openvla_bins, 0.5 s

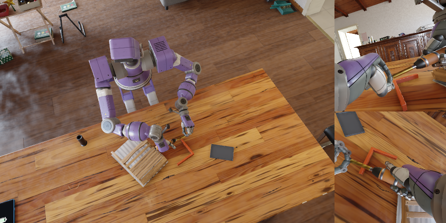R -21 204 1718, -4 -2 100, 40 92 4, 0, tips 66 96 78, 21 32 75, 5 28 62, -11 27 53. L 122 162 1727, -3 96 29, -49 -27 83, 0, tips 18 -39 107, 19 -51 108, 6 -45 62, -10 -43 55. Base. Camera 2397, -7 -53 -84

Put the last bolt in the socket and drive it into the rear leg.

128 128 128 128 128 128 0 128 128 128 128 128 128 128 128 128 128 128 128 127 128 128 127 129 126 0 128 128 128 128 128 128 128 128 128 128 128 128 128 128 128
